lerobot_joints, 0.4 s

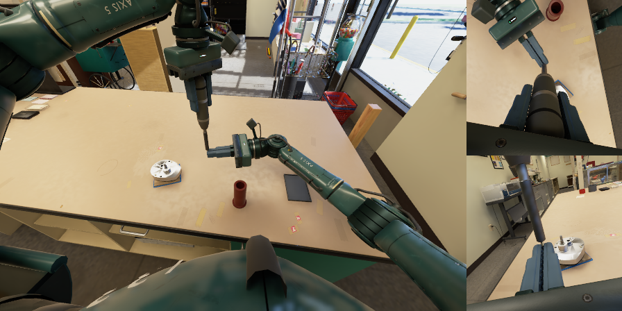R joints 52 10 -59 65 -48 60 -86, 482 133 145, -22 97 -6, 97 22 0, 2. L joints 110 31 -86 86 -74 105 -66, 480 142 312, 0 1 -100, -84 55 1, 32. Torso joints 328. Base. Camera 111 11 500, 72 10 -69, 14 -99 0
{"right_j1.pos": 52.2, "right_j2.pos": 9.8, "right_j3.pos": -58.7, "right_j4.pos": 64.6, "right_j5.pos": -48.3, "right_j6.pos": 59.6, "right_j7.pos": -85.8, "right_grip.pos": 2, "left_j1.pos": 109.8, "left_j2.pos": 31.1, "left_j3.pos": -86.2, "left_j4.pos": 85.6, "left_j5.pos": -73.7, "left_j6.pos": 105.3, "left_j7.pos": -66.0, "left_grip.pos": 29, "t1.pos": 328.1, "forward.pos": 0.0, "left.pos": 0.0, "turn_left.pos": 0.0}

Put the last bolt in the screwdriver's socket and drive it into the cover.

{"right_j1.pos": 52.0, "right_j2.pos": 9.8, "right_j3.pos": -58.7, "right_j4.pos": 64.6, "right_j5.pos": -48.3, "right_j6.pos": 59.6, "right_j7.pos": -85.9, "right_grip.pos": 3, "left_j1.pos": 104.8, "left_j2.pos": 30.7, "left_j3.pos": -79.1, "left_j4.pos": 86.0, "left_j5.pos": -78.4, "left_j6.pos": 109.2, "left_j7.pos": -64.7, "left_grip.pos": 0, "t1.pos": 330.1, "forward.pos": 0.0, "left.pos": 0.2, "turn_left.pos": 0.0}
